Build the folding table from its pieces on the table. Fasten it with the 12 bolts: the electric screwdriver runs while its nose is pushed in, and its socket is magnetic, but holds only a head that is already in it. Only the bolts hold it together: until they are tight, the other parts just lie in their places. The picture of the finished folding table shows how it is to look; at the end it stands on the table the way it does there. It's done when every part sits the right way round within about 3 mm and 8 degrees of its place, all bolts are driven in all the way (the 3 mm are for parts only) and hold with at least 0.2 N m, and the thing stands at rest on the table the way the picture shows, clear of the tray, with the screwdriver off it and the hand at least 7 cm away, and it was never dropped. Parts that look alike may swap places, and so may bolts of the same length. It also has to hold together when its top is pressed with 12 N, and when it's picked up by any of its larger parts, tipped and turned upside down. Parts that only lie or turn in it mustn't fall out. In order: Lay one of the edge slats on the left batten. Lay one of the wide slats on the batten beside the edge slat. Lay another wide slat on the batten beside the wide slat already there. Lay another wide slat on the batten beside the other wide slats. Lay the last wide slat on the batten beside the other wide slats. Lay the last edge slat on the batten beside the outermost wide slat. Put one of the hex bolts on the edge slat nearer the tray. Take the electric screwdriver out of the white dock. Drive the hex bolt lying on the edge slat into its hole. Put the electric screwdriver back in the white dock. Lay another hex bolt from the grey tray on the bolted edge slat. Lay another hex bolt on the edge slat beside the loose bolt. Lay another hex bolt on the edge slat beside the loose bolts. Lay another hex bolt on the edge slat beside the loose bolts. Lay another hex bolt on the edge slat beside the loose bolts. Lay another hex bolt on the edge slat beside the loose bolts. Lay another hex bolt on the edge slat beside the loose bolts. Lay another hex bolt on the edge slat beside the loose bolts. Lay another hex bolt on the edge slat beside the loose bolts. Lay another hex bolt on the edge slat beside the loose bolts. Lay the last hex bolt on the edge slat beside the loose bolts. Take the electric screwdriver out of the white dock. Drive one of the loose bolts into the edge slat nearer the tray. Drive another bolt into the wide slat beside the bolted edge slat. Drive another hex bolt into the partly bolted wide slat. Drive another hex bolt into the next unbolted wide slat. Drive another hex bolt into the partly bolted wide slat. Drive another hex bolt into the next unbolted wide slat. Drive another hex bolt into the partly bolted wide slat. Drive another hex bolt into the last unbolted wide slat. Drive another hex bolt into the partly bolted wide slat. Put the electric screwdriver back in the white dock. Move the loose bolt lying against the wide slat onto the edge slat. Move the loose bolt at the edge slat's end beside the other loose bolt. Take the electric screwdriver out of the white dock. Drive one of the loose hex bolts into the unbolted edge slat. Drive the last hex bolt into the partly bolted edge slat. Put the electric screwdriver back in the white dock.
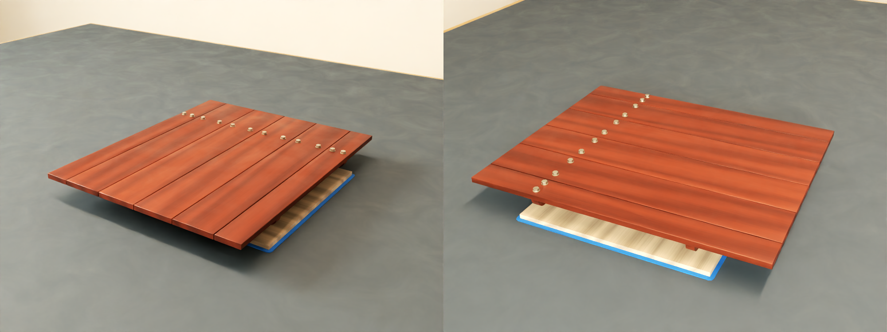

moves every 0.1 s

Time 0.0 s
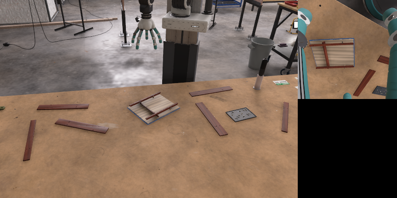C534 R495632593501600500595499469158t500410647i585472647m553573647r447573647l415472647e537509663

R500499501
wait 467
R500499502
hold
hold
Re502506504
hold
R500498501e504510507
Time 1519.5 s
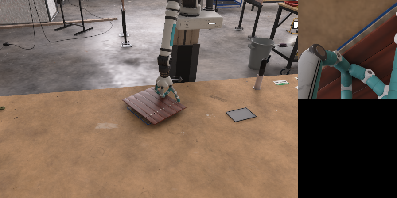C534 R523710563503600501418503443003t500491631i601467638m507507632r493507632l398467638e539556605

hold
Rt500501500r503499499l501500500
Ri498501501l502500501
R500499501r503499498
R500496501
R500492500
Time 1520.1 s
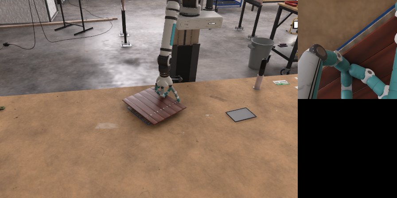C534 R523709563503600501418503442003t500492631i600467639m507507632r493507632l400467639e539556605

R500487500
R501484501
R501483501m496500498
R500486501
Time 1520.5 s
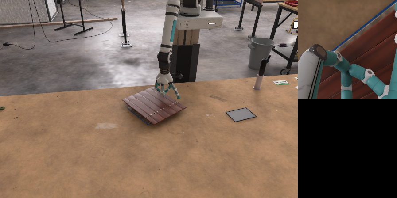C534 R523703563503600501418503443003t500492631i599468639m507507632r493507632l401467639e540551607

R500492500
R500497501r504499498
hold
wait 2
R501499500
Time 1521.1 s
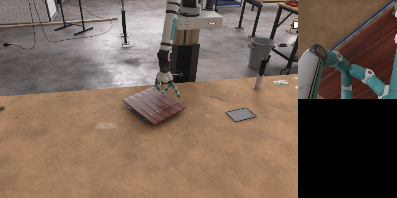C534 R523702563503600501418503443003t500492631i599468639m507507632r493508632l401467639e540550607

R506496498499499502500
R513494494497498504500
R525496488494497507500
R533499484493496509500
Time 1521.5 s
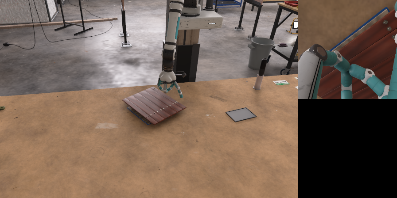C534 R528700560497600497420496441003t500492631i599468639m507507632r493508632l401467639e545547606

R525502488494496509500
R512503495495498507500r504499497
R505504499495499505500
R504503499495499505500
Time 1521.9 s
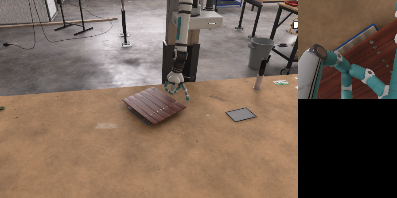C534 R535702556486598489423482438003t500492631i599468639m507507632r493508632l401467639e553547604

R505504500495500505500
R504504500496500505500
R502504501496500505500
R500504501496500505500m495500498
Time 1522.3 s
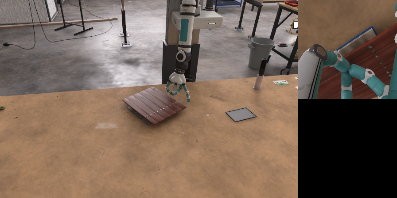C534 R537704555480596483425473439003t500492631i599468639m507507632r493508632l401467639e556548603

R500505501496500505500r505499497
R500505501496500505500
R500505501496500505500
R500505500495500505500t500499500
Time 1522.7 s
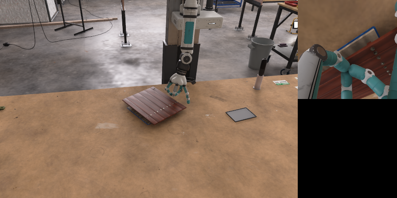C534 R536706556473594478427465441003t500492631i599468639m506507632r493508632l401467639e559551602

R501504500495500505500
R501502500
Rt500502499m498499499r503498499
hold
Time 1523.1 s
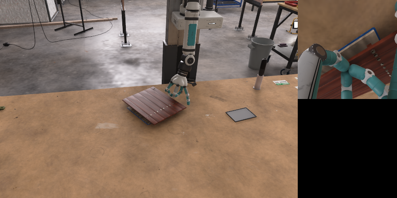C534 R537707555469591474429459442003t500491631i599468639m507507632r493508632l401467639e560553601

hold
Rm497499498r502499498
hold
hold
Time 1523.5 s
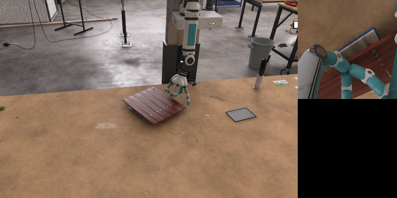C534 R537707555469591474429459442002t500492631i599468639m507507632r493507632l401467639e560553601

R499501501r503499498
R498503500
R498506500
R498507499
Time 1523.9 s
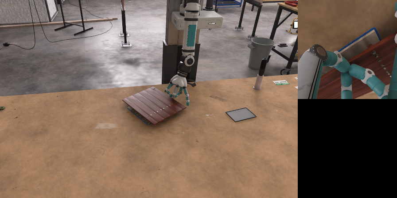C534 R536709555469591474429459442002t500492631i599468639m507507632r493507632l401467639e560554600

R498505499
R497502498
R496501498
R496501498
